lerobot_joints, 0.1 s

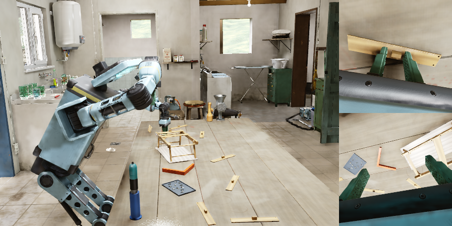R joints 139 19 -67 96 -68 115 -94, 427 -67 1128, 0 -1 -100, 0 100 -1, 110. L joints 115 75 -100 92 -92 75 -4, 479 504 779, 0 0 -100, -38 -93 0, 32. Torso joints 354. Base. Camera 508 -1811 1416, 0 98 -20, 100 -1 -3
{"right_j1.pos": 138.6, "right_j2.pos": 19.4, "right_j3.pos": -67.2, "right_j4.pos": 96.4, "right_j5.pos": -68.0, "right_j6.pos": 115.2, "right_j7.pos": -94.5, "right_grip.pos": 100, "left_j1.pos": 115.3, "left_j2.pos": 74.7, "left_j3.pos": -100.0, "left_j4.pos": 92.0, "left_j5.pos": -91.8, "left_j6.pos": 74.8, "left_j7.pos": -4.5, "left_grip.pos": 29, "t1.pos": 354.0, "forward.pos": 0.0, "left.pos": 0.0, "turn_left.pos": 0.0}

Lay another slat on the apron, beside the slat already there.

{"right_j1.pos": 138.7, "right_j2.pos": 19.4, "right_j3.pos": -67.2, "right_j4.pos": 96.4, "right_j5.pos": -68.0, "right_j6.pos": 115.3, "right_j7.pos": -94.5, "right_grip.pos": 100, "left_j1.pos": 115.1, "left_j2.pos": 74.7, "left_j3.pos": -100.2, "left_j4.pos": 92.0, "left_j5.pos": -91.8, "left_j6.pos": 74.4, "left_j7.pos": -4.4, "left_grip.pos": 29, "t1.pos": 353.9, "forward.pos": 0.0, "left.pos": 0.0, "turn_left.pos": 0.0}
